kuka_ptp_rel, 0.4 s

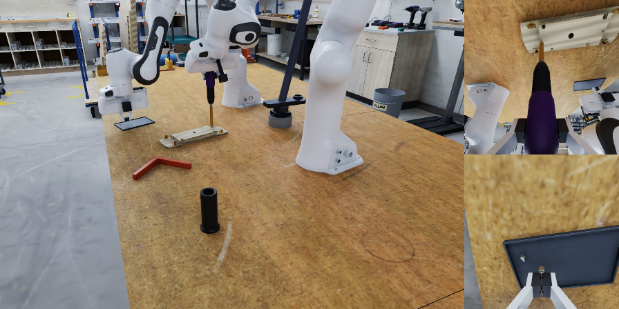R joints 22 34 -9 122 11 26 -95, 613 -240 33, 0 0 -100, -98 -17 0, 2. L joints 33 -16 27 156 60 21 -78, 305 -13 235, 4 -48 -88, 100 9 0, 34. Camera 692 1173 509, -33 -84 -44, -93 37 0

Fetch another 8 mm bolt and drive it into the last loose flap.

R: GRIP(0.0)
L: PTP_REL {A1 0.13, A2 0.36, A3 -0.12, A4 0.05, A5 0.48, A6 -0.33, A7 -0.60}
L: GRIP(0.1)
